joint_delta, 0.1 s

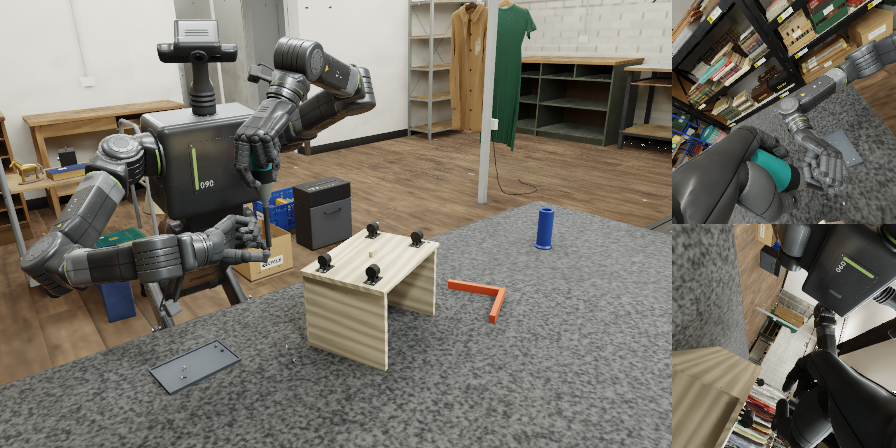R joints 64 40 -47 81 -41 79 26, 522 -88 213, 40 89 -21, -91 41 2, 2, tips 18 34 107, 18 60 108, 6 43 73, -10 39 65, -22 40 59. L joints 120 7 -85 63 117 -71 -16, 524 -98 355, 0 1 -100, -26 97 1, 29, tips 15 -20 124, 23 -64 126, 6 -64 125, -10 -43 56, -22 -42 51. Torso joints 214. Base. Camera 1336 -492 600, -77 53 -35, 57 82 -4

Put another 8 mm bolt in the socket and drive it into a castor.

R493504501502500501493499t500500500i500500500m500500501r500501502l501499501 L523505490491516493506485t501473492i498513496m500511495r500500500l501500500 T498 B500500500
